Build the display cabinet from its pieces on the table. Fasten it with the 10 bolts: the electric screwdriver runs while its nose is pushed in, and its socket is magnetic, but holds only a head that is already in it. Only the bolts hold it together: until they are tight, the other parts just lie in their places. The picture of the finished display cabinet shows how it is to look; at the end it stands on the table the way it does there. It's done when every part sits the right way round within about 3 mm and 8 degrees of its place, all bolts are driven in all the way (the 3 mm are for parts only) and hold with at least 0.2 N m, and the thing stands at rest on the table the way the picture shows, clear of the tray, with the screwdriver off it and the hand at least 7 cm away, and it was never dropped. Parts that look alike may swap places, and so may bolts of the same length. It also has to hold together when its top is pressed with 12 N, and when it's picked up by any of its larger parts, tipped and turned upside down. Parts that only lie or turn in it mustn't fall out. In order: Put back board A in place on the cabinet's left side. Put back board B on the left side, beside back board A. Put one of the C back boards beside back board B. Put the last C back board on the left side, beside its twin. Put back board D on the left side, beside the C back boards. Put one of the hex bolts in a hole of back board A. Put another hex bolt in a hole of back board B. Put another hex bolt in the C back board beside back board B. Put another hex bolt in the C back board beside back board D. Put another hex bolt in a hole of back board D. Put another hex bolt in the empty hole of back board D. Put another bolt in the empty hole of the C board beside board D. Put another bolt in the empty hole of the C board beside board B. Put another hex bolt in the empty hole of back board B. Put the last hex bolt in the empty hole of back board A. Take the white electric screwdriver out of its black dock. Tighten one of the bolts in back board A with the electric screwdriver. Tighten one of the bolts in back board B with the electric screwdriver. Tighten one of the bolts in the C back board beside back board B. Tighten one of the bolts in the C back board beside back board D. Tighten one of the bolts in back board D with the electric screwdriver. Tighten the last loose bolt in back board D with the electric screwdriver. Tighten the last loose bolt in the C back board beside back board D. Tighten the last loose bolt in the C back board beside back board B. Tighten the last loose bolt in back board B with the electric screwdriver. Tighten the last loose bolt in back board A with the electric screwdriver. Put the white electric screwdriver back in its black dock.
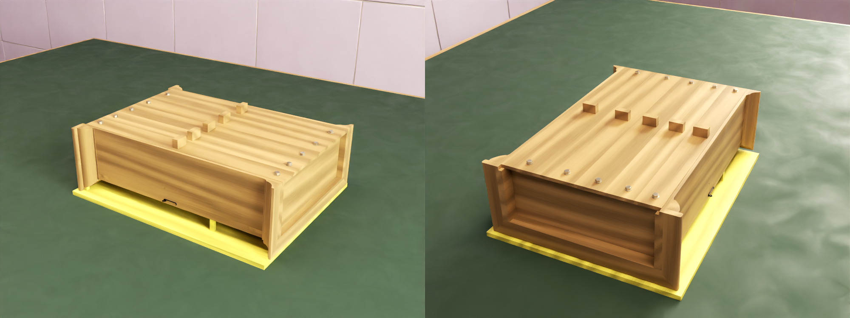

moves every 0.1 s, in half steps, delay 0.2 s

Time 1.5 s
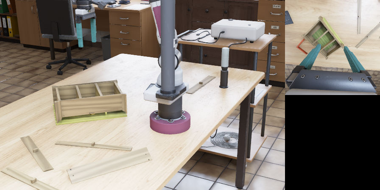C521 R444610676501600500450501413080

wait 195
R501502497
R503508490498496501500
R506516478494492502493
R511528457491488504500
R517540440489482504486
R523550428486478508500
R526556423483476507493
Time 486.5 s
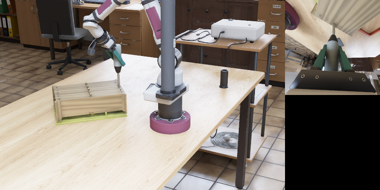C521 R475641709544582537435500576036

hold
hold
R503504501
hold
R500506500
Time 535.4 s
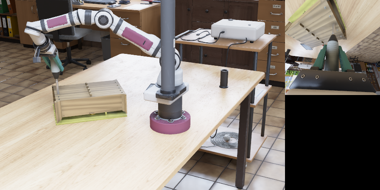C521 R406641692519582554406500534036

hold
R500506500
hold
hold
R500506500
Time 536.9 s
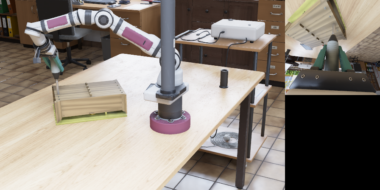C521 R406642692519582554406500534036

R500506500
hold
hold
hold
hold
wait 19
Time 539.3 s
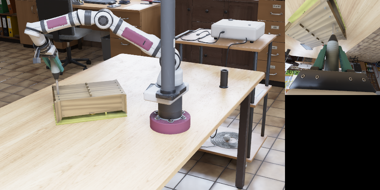C521 R406642692520582554406500534036

hold
hold
hold
hold
hold
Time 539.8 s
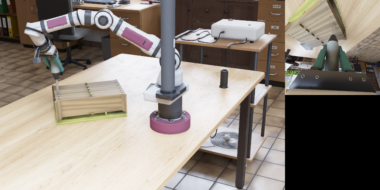C521 R406642692520582554406500534036

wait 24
R500500500
R500492500
R501484502
R498476507498498501500
R493476520500490500500
R489486532502482499500
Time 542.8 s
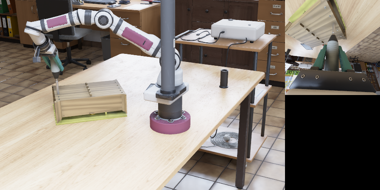C521 R406641692519582554406500534036

R488496539500478500500
R488502535501480502500
R492508524501486502500
R497508510
R498506501
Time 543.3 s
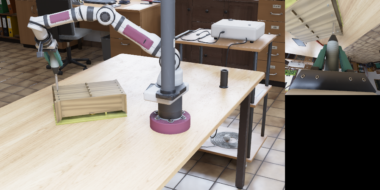C521 R404638700512582556402500520036

R499504498
R499504498
R502504499
R500504500
R500506500
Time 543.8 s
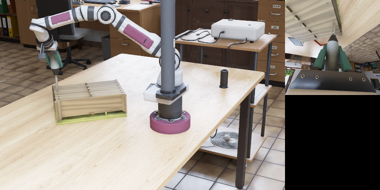C521 R403640701510582556402500517036

R500508500
hold
R500506500
R500506500
hold
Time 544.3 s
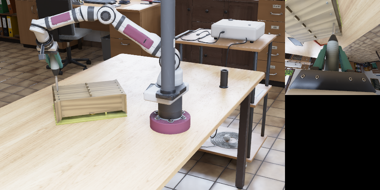C521 R403641701510582556402500517036

R500506500
hold
R500506500
hold
hold
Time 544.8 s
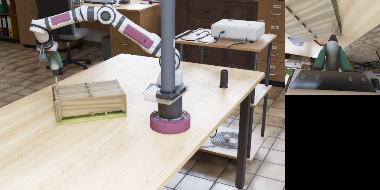C521 R403641701510582556402500517036

hold
hold
hold
hold
hold
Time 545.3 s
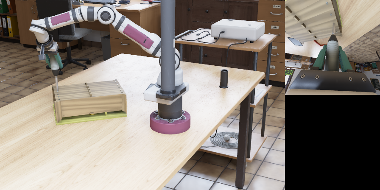C521 R403641701510582556402500517036

hold
R500506500
hold
hold
R500506500
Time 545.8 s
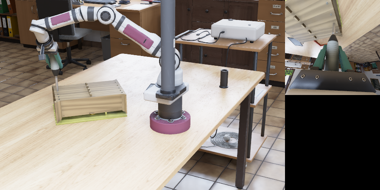C521 R403641701510582556401500517036

hold
hold
hold
R500506500
hold
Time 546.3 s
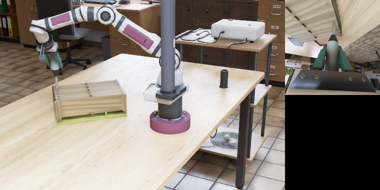C521 R403641701510582556401500517036

hold
R500506500
hold
hold
R500506500
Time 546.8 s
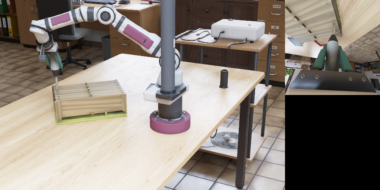C521 R403641701510582556401500517036

hold
hold
hold
hold
R500506500
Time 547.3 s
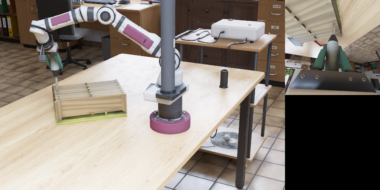C521 R403642701510582556401500517036

hold
hold
R500506500
hold
hold
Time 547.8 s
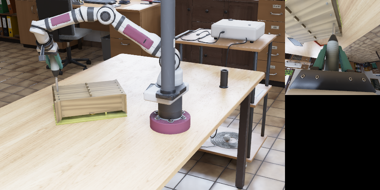C521 R403642701510582556401500517036

R498506501
hold
hold
hold
hold
